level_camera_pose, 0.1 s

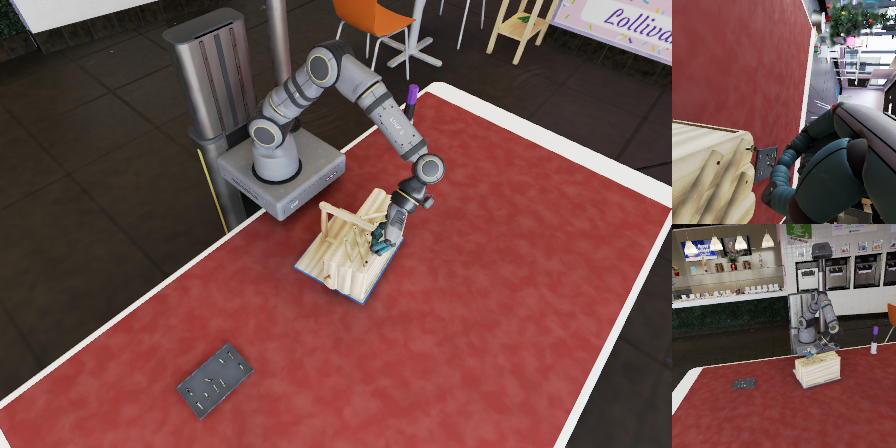R 90 752 525, -63 77 5, -9 -1 -100, 0, tips 16 34 90, 16 45 91, 5 36 58. Base. Camera 946, 1 79 61, 100 -1 0
R522688381437577505491499400000t500500500i500500500m500500500 B500500500

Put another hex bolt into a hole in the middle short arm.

R523692383433574503496500400000i500500499m500500499
